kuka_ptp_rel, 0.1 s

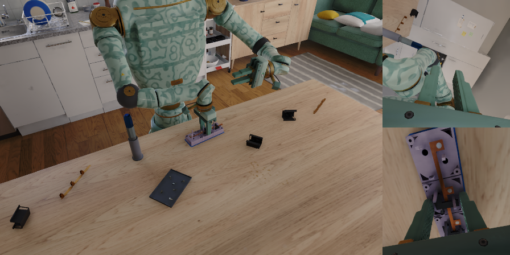R joints 58 7 -90 91 84 -102 22, 352 39 797, -1 3 -100, -100 -8 0, 39. L joints 31 45 -29 102 155 -71 42, 438 123 1071, 0 -100 0, 17 0 98, 22. Torso joints 356. Base. Camera 1122 -372 1517, -71 31 -63, 44 90 -5

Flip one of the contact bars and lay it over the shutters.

R: PTP_REL {A1 0.29, A2 0.26, A3 0.04, A4 0.69, A5 0.46, A6 -0.43, A7 0.50}
